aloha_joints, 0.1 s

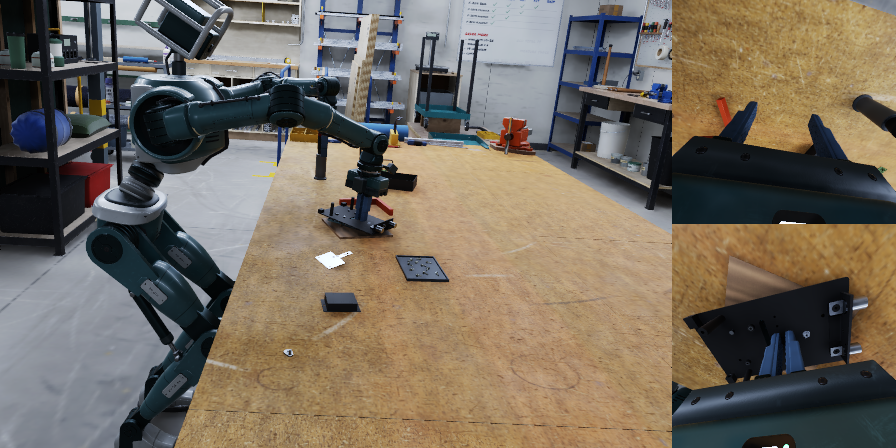R joints 106 15 -126 67 -57 70 -11, 552 -113 38, -8 5 -100, 77 -63 -9, 7. L joints 103 58 -93 106 -81 96 -132, 441 270 142, 0 -1 -100, 0 100 -1, 72. Torso joints 260. Base. Camera 429 -1716 511, 3 95 -30, 100 -1 6
[1.805, 1.009, -1.626, 1.847, -1.408, 1.672, -2.299, 0.66, 1.846, 0.268, -2.198, 1.170, -0.988, 1.228, -0.193, 0.06, 0.260, 0.000, 0.000, 0.000]

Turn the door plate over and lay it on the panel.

[1.806, 1.010, -1.625, 1.848, -1.406, 1.674, -2.299, 0.66, 1.853, 0.274, -2.187, 1.208, -1.051, 1.216, -0.142, 0.00, 0.259, 0.000, 0.000, 0.000]
